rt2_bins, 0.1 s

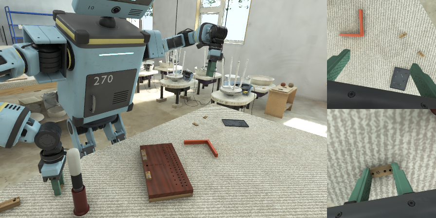R 267 -343 772, 0 0 -100, 85 -52 0, 37. L 348 434 1095, 1 -18 -98, -63 76 -14, 110. Base. Camera 909 -492 1303, -64 67 -37, 71 70 4

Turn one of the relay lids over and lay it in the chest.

0 128 128 128 128 128 128 254 128 122 119 123 130 135 0 128 128 128
